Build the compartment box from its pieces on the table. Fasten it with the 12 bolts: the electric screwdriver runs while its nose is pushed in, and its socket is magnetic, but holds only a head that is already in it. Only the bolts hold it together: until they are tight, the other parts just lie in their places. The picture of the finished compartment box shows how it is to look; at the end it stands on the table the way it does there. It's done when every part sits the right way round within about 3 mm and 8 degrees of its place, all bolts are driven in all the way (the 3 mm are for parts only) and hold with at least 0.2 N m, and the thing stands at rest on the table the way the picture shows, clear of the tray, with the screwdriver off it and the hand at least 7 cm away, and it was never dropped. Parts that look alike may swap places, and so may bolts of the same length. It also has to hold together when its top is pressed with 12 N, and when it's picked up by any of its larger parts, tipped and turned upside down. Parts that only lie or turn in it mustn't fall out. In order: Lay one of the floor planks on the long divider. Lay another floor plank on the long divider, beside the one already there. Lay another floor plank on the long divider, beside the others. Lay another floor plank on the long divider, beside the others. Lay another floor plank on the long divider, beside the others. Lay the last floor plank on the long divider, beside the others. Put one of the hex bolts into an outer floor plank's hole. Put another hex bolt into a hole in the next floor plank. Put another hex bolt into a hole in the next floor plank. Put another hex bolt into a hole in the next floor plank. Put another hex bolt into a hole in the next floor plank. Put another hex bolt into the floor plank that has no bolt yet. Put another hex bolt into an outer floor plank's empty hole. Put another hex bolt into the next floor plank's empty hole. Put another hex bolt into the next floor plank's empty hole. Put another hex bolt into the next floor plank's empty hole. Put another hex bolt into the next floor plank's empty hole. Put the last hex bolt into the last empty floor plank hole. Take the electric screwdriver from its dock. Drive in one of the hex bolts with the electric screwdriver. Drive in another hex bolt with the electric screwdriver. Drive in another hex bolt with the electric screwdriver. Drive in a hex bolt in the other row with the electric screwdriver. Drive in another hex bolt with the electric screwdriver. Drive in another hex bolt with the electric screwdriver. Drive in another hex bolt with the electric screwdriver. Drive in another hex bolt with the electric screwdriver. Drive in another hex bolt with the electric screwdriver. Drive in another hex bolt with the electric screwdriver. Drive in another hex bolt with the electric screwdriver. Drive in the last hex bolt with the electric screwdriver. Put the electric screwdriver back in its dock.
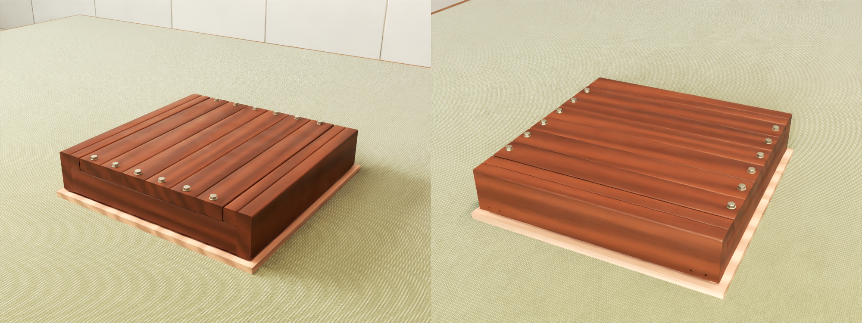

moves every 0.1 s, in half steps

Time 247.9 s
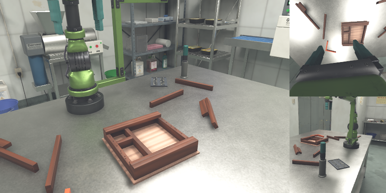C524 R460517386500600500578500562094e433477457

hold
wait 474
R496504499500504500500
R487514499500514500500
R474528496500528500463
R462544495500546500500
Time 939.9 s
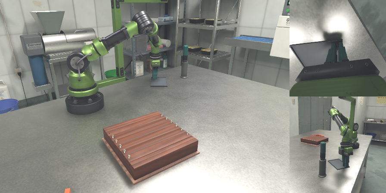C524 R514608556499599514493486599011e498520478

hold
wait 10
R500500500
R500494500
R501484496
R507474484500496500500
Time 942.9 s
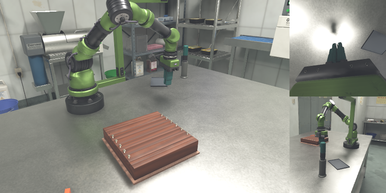C524 R527592485496600508452491588006e478505430

R499492400498482499500
R497494398498482499500
R492494397496482499500
R489494398496482499500
R487494398498482499500e451500464
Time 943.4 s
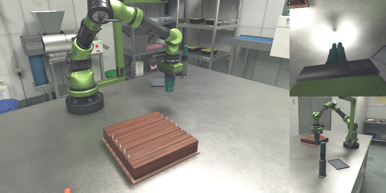C524 R525590458496600505438494578006e465503418

R485494399498482500500
R482496397498482500500
R480496398498482499500
R476496399498482499500
R474498399498482499500e451506474
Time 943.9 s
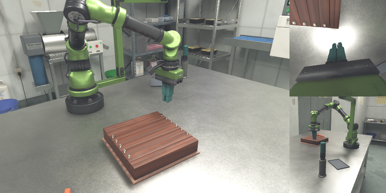C524 R520588431497600503426495567006e452503411

R472500400498482499500
R469502401498482499500
R467502401498480499500
R463504404498480499500
R460506407498480499500e455514482
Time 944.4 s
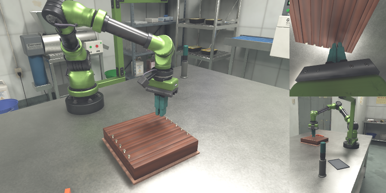C524 R512589405498600501415498553006e440505406

R460508409497482497500
R464506418500484498500
R470504433500486498500
R479504454498490499500
R487504472498494500500
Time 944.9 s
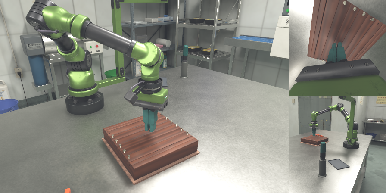C524 R503590385500600500409500541006e431508403

R493502487
hold
hold
hold
hold
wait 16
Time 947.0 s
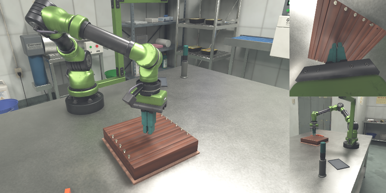C524 R502590384500600500408500540006e431508402

R500506500
R500512500
R500518502
R500520502
R500518500
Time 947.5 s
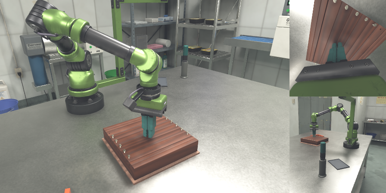C524 R502594384500600500408500540006e432509401

R500514500
R500508500
R500504500500500500514
R500502498500500500505
hold
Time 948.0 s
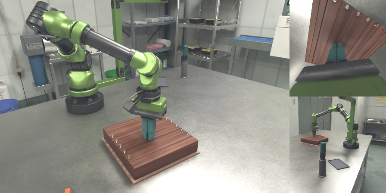C524 R502596384499600500408500540009e432510401

hold
hold
hold
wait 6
R500498500494500501500e500498500
R500496500485500506500
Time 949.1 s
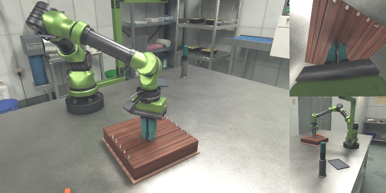C524 R502596384499600499408500540011e432510401

R500496500472500513500
R500494500457500520500
R500494502444500525500
R500494502437500529500e589470549
R500494502433500530500
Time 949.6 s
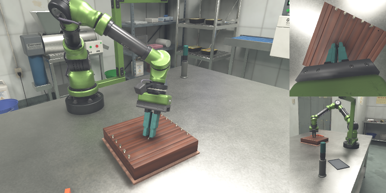C524 R502595384481589459409499540011e447502411

R500494502435500528500
R503494503444500523500
R503496503455500519500
R502500501470500513500
R500502502485500508489
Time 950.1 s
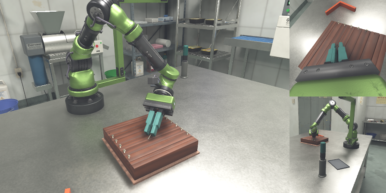C524 R503594384467556424409500541011e469504421

Re507510496
hold
hold
R500504500
hold
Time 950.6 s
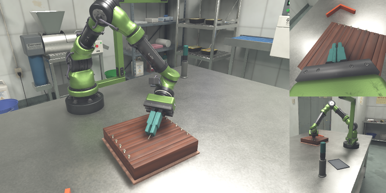C524 R503594384466554423409500541006e470505420

hold
hold
hold
hold
hold
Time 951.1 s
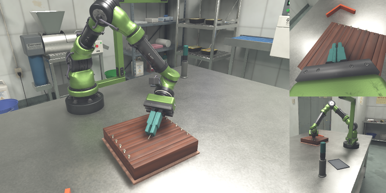C524 R503594384466554423409500541006e470505420

hold
hold
hold
R500500500
R500494500
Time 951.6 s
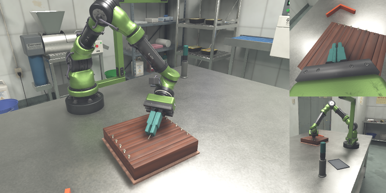C524 R503593385466554423409500541006e470505420

R494484501505502497500
R488476503513506493500
R474474504524512486500
R460478505536518479500
R448484506549524472500
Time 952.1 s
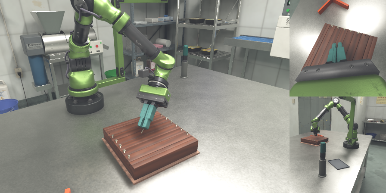C524 R496588386467573440413501550006e458498420

R442490507556528466500e373470484
R439494510558530460500
R439496510559530455500
R447496508552526457500
R459498508541522464500e407502507
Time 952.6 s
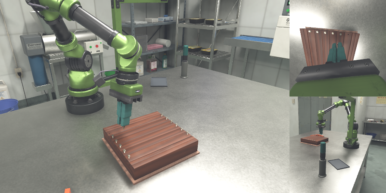C524 R481586388491599491429500570006e424493418

R465500508534518469500e449486528
R466500506530518470500e490466554
R466500504531520466500
R466500504532522462500
R467504501528520463500
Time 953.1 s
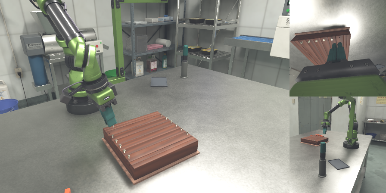C524 R472586389523596518443498582006e419487428

R471508501523516468500
R480510503517512477500e498504492
R490510502509506488500
R497508503e505502495
R498504500502500500500
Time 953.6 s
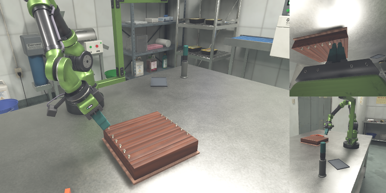C524 R468589390538589525448498585006e418488427

hold
R500500500
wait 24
R500504500
R500508500e505500497
R500514500
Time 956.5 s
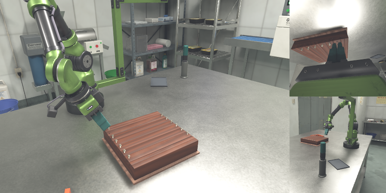C524 R468590390537589526448497585006e419488427

R502516500e509502494
R500514498
R500508498e510500498
R500506500
R500506500e511498502
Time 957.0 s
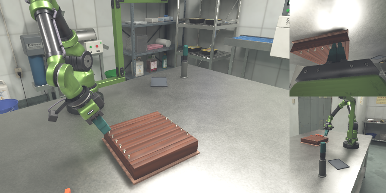C524 R468593389538589526448497585006e421488425

hold
R500502500e509498502
R500502500
hold
R500500500500500498500
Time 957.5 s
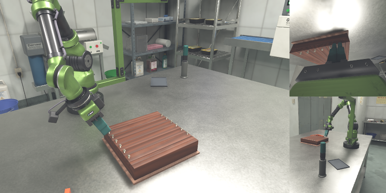C524 R468593389537589526448497585006e422488425

hold
hold
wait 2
R500502500
R500504500e513498501
R500506500
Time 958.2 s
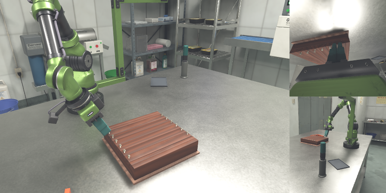C524 R468594389538589526448498585006e423488425

R500508500
R500508500
R500508500
R500506500
R500504500500500500515
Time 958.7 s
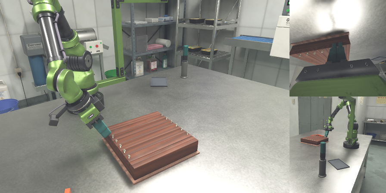C524 R468596389538589526448498585006e424489424

R500502500500500500505
hold
hold
hold
hold
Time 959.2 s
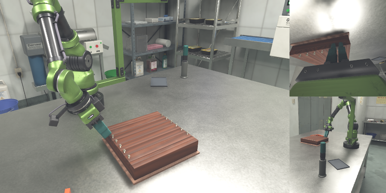C524 R468596389538589526448498585011e423489424

hold
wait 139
R502492501
R505484503500500500506
R515474511500498500500
R527464520500496500520
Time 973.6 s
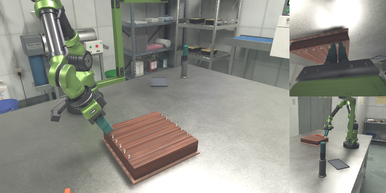C524 R470592391538589526447498585011e424487426

R545456535501492498500
R560454546501488498531
R570454553501486498500
R575456556501486498506
R576460560503488497500
